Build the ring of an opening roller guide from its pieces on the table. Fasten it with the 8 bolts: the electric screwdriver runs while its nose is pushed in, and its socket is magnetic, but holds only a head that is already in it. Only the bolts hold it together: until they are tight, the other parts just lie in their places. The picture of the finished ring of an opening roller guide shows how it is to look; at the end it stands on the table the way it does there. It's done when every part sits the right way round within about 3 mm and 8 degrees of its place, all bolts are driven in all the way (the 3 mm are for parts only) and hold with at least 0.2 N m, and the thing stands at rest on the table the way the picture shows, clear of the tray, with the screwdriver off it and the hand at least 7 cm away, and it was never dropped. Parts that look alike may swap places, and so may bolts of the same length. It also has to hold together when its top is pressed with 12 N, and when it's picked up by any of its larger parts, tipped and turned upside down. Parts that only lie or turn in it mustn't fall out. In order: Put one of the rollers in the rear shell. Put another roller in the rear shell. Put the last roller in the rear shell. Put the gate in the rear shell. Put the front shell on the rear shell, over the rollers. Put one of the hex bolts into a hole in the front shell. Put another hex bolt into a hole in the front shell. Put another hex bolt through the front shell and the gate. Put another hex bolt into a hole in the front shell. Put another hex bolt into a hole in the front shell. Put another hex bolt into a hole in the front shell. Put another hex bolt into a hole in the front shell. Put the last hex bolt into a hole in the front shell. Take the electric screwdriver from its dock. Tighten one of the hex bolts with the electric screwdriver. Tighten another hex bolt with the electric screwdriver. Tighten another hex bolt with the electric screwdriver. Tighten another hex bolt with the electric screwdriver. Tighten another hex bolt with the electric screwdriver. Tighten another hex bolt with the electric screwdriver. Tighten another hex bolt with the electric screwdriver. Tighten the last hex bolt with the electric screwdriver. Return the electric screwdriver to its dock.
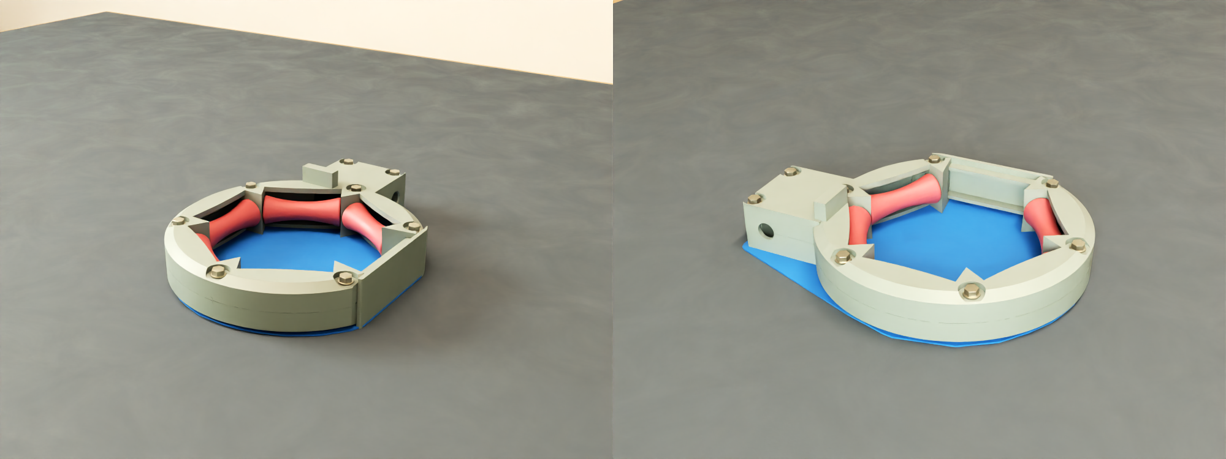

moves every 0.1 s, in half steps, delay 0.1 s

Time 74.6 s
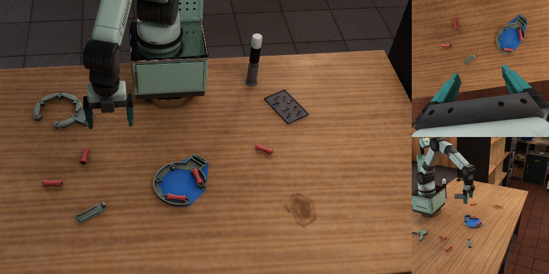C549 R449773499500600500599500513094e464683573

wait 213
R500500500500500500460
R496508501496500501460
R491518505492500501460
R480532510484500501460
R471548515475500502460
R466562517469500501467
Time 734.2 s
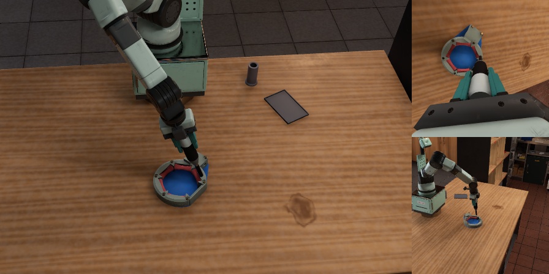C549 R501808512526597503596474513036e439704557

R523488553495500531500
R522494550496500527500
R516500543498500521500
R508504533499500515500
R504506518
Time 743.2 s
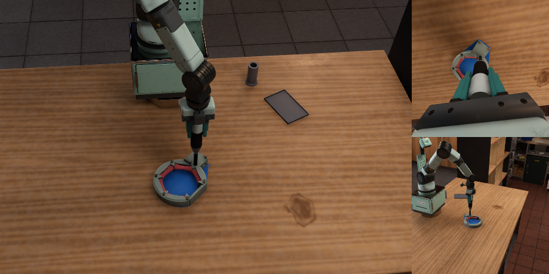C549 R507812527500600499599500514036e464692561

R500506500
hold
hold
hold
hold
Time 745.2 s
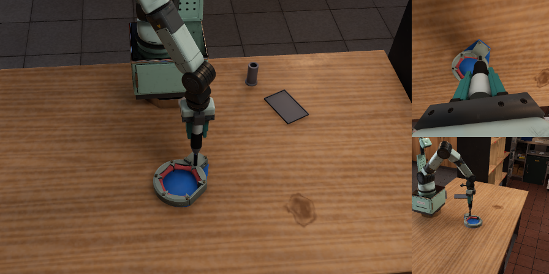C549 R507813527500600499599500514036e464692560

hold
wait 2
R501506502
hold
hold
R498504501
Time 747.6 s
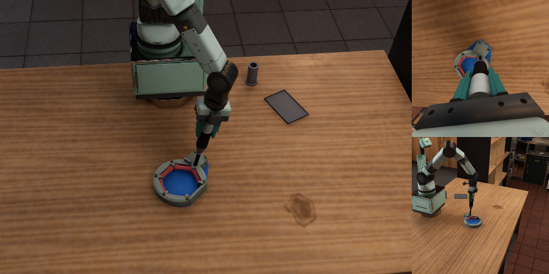C549 R514813528479598497597521513036e481694558

R542512508494500535500
R531508505497500524500
R509496501499500504500
R493482498502500487500
R483472499503500476500
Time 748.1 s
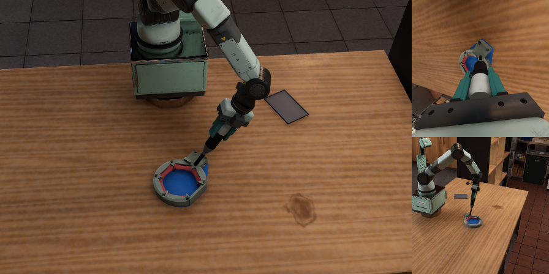C549 R522814529459591494590542512036e496699556

R480468502504500472500e425460522
R479470507505500469500
R480476510505500469500
R482482516505500469500
R485488519504500473500
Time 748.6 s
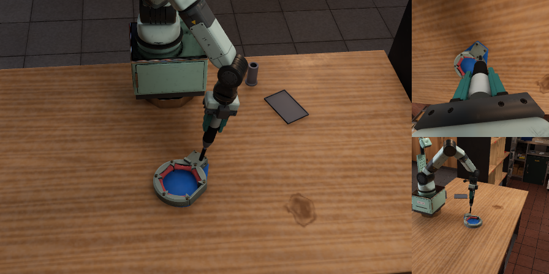C549 R518808530483598497598517513036e480691561

R489496518504500480500
R494504514501500485500
R498506507
R501504502
R501502502
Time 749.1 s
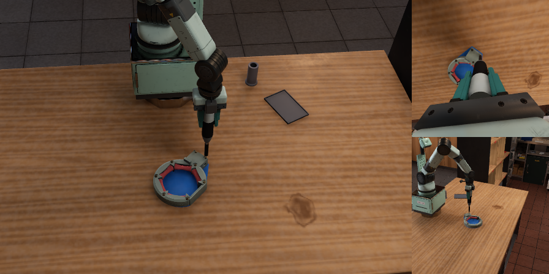C549 R515808534500600499599500513036e470688565

hold
R500498500
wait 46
R500500500
R500504500
R498504501
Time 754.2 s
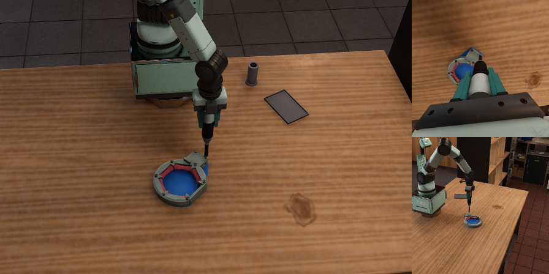C549 R515809534500600499599500513036e471688565

R498504501
R500504500
R500504500
R500504500
R500506500
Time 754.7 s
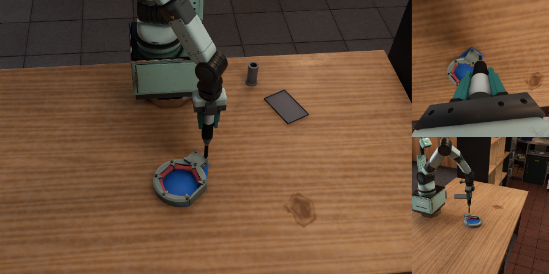C549 R515810534500600499599500514036e471689564

R500506500
hold
hold
R500502500502500499500
hold
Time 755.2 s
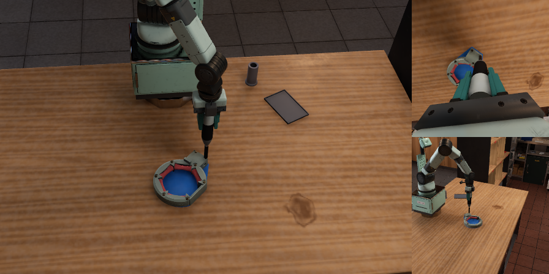C549 R515811534500600499599500513036e471689563

hold
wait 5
R498504501
R498506501
hold
R501506502
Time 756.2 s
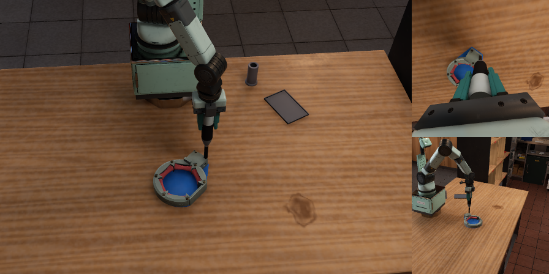C549 R515811534500600499599500514036e471689563

hold
hold
hold
hold
R498506501
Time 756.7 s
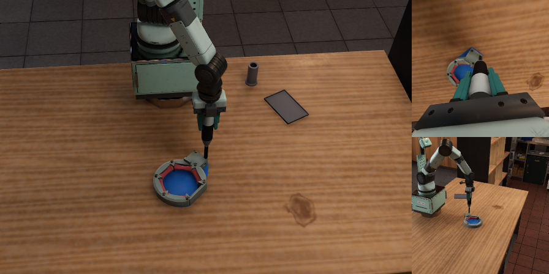C549 R515811534500600499599500514036e471689563

hold
hold
hold
R501504502
hold
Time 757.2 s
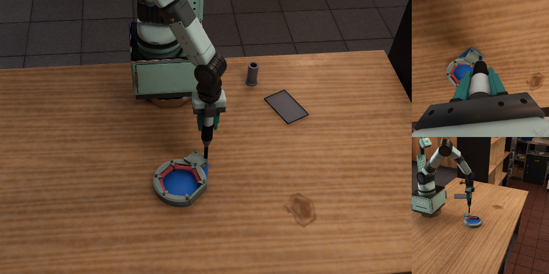C549 R515812534500600499599500514036e471690563

hold
hold
R501506502
hold
R498504501
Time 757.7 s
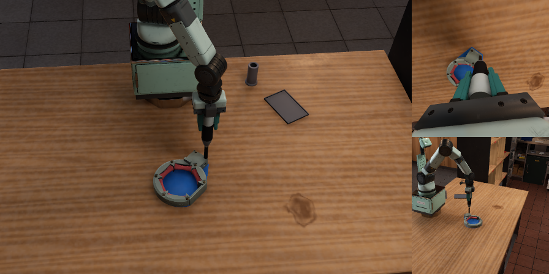C549 R515812534500600499599500513036e472690563

R498504501
hold
hold
R500506500
hold
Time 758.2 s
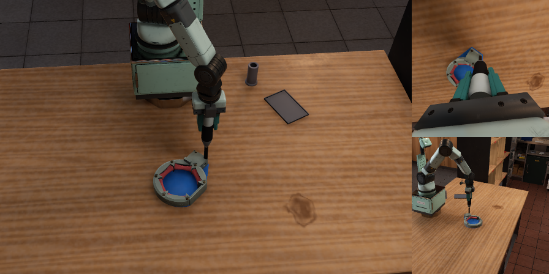C549 R515812534500600499599500514036e472690562

hold
hold
hold
hold
hold
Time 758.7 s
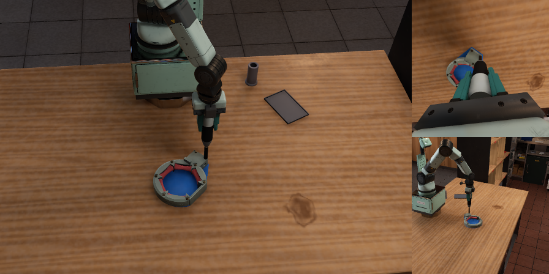C549 R515812534500600499599500514036e472690562

R501504502
hold
R500504500
R500506500
hold
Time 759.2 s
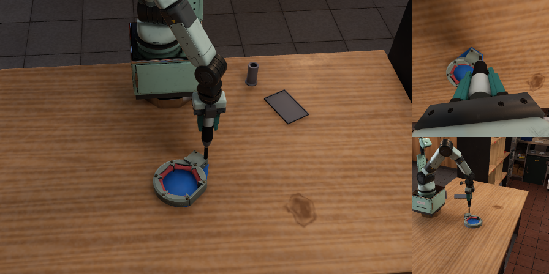C549 R515813534500600499599500514036e472690562

hold
R498504501
hold
hold
hold
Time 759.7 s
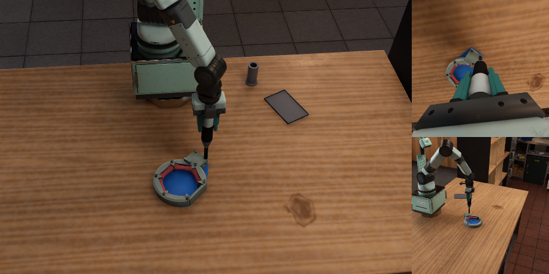C549 R515813534500600499599500514036e472690562

hold
R500506500
hold
hold
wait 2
R501506502
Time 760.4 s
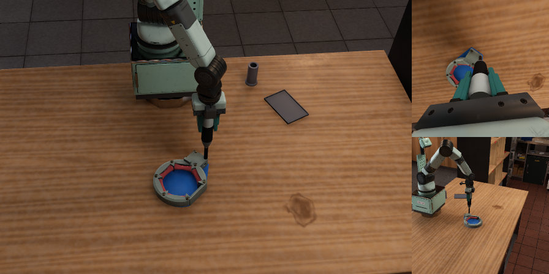C549 R515813534500600499599500514036e472690562

hold
R500506500
R500506500
hold
hold
